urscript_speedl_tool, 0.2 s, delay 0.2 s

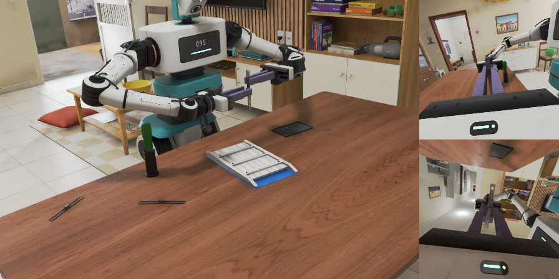R 92 482 1577, 77 0 64, -64 0 77, 28. L 112 450 1595, -77 0 -64, -64 0 77, 12. Base. Camera 722, -3 39 92, 100 7 0

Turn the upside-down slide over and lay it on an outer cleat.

speedl(in_tool([0.004, -0.001, 0.003, -0.01, 0.00, 0.01]), a=5) # right
rq_move(254) # right
speedl(in_tool([0.000, 0.000, 0.000, 0.00, 0.00, 0.00]), a=5) # left
rq_move(255) # left
set_base([0.000, 0.000, 0.00])
